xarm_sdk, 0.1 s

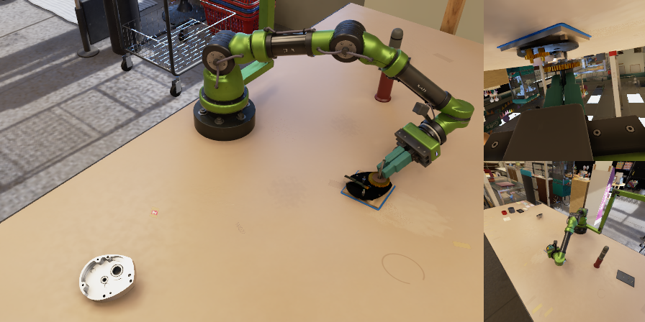R 459 40 65, -32 -86 -40, 94 -35 0, 7. Camera 749 -820 841, -48 57 -66, 77 64 0
arm.set_servo_cartesian([458.9, 40.3, 64.6, -179.7, 66.2, 70.0])
arm.set_gripper_position(60)

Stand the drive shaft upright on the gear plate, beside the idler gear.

arm.set_servo_cartesian([458.2, 40.4, 63.8, -180.1, 66.0, 69.6])
arm.set_gripper_position(1)
